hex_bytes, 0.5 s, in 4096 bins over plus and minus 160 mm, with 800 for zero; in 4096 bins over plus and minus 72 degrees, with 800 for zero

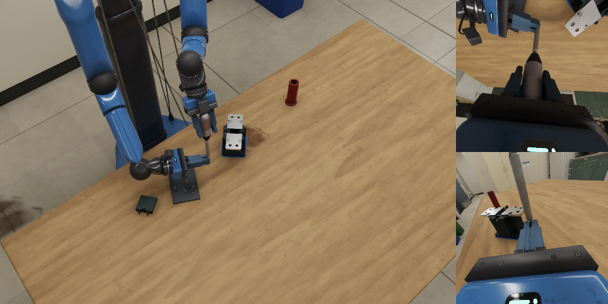R -84 1265 875, 96 12 25, 25 0 -97, 3. L -74 1100 871, 20 88 -43, 91 0 41, 39. Base. Camera 1359, -1 81 58, 100 1 0

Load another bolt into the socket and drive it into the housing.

800800800800800800FFF8257F7841800800800FD6800800800
